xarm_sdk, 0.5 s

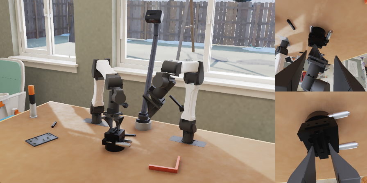R 308 -28 110, 21 3 -98, -13 99 0, 34. L 302 177 225, 8 -61 -79, 99 13 0, 64. Camera 1555 667 728, -87 -40 -28, -42 91 2
right.set_servo_cartesian([307.5, -27.5, 110.4, 179.9, 12.5, -172.8])
right.set_gripper_position(388)
left.set_servo_cartesian([302.1, 177.3, 224.5, -179.9, 37.6, 97.5])
left.set_gripper_position(721)

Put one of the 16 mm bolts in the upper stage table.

right.set_servo_cartesian([308.1, -27.1, 131.0, 179.7, 12.7, -172.9])
left.set_servo_cartesian([302.1, 177.2, 224.6, -180.0, 37.6, 97.4])
